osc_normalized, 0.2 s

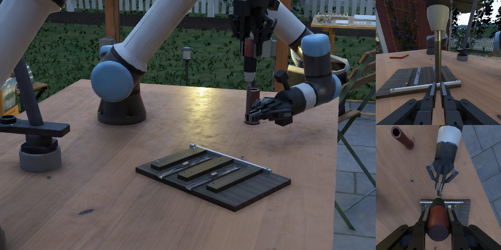R 481 216 1042, 0 0 -100, 87 -50 0, 31. L 496 234 859, -64 -76 -12, -76 65 0, 10. Camera 687 -1263 1324, -23 92 -31, 97 24 0

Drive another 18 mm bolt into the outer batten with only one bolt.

[0.000, 0.000, 0.000, 0.000, 0.000, 0.000, 0.77, 0.000, 0.000, 0.000, 0.000, 0.000, 0.000, 0.74]
